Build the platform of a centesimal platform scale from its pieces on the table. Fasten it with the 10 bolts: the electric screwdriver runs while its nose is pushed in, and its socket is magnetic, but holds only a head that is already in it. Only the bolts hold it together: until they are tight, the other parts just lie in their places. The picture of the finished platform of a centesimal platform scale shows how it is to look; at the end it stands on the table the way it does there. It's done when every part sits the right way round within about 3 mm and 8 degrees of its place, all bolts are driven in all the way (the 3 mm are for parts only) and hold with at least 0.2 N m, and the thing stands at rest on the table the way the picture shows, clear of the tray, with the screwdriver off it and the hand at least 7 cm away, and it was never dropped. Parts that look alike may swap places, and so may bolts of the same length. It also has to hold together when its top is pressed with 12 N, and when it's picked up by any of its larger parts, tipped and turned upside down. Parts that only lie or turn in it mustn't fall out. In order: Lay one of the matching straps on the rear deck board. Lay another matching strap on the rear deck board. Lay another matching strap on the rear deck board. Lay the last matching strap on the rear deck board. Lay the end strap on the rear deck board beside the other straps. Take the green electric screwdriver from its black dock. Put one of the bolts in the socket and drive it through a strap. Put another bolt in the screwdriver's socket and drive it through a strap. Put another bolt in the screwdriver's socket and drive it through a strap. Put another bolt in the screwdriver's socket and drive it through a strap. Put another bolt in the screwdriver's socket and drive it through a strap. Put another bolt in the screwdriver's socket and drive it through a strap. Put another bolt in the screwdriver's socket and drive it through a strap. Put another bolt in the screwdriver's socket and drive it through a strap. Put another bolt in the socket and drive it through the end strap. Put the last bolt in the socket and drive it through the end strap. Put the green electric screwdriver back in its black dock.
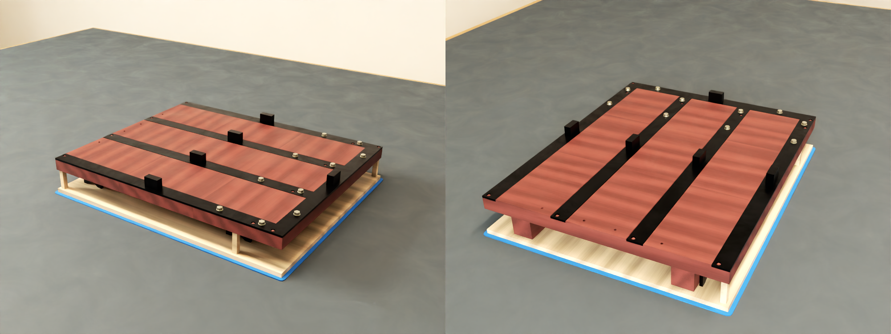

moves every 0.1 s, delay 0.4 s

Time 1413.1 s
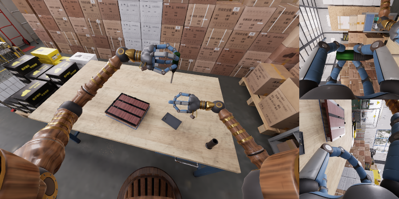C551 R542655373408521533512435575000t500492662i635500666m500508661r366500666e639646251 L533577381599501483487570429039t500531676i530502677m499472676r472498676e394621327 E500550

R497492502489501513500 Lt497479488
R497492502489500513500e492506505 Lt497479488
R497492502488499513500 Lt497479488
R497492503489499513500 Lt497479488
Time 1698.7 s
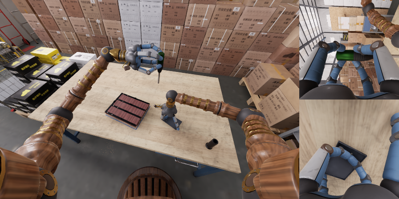C551 R537708370500600500582500558000t500492662i635500666m500508662r365500666e625620316 L513577380599501483487568428039t500530676i530502677m499472676r472498676e384623319 E500550

Rm500504501 Lt497479488
Lt497479488
R499499500 Lt497479489
Lt497479489
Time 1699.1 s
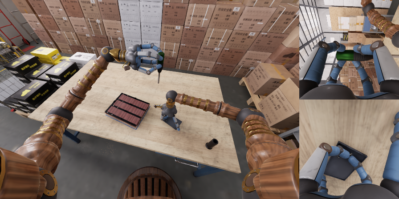C551 R537708370500600500582500558005t500487663i642500661m500512662r358500661e625620316 L513577380599501483487568428039t500530676i530502677m499472676r472498676e384623319 E500550

R499501500 Lt497479488
R499502500 Lt497479488
R500502500 Lt497479488
R500502499 Lt497479488
Rm500501501 Lt497479488
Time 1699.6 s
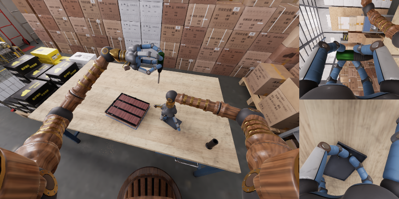C551 R537709370500600500582500558010t500485663i646500657m500514663r355500658e624620316 L513577380599501483487568428039t500530676i530502677m499472676r472498676e384623319 E500550

Rt500501501m500500501 Lt497479489
Rt500504501m500496501 Lt497479489
Lt497479488
Rt500504501m500496501 Lt497479488
Rt500504501m500496501 Lt497479488
Rm500496501 Lt497479488
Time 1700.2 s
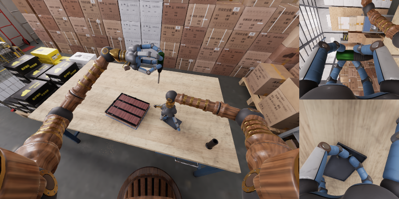C551 R537709370500600500582500558008t500487662i646500657m500514662r355500658e624620316 L513577380599501483487568428039t500530676i530502677m499472676r472498676e384623319 E500550

Rt500500499i498500501m500498499r502500502 Lt497479488
Rt500500499i496500503r506500505 Lt497479489
Ri495500505 Lt497479489
Ri494500505r505500504 Lt497479488
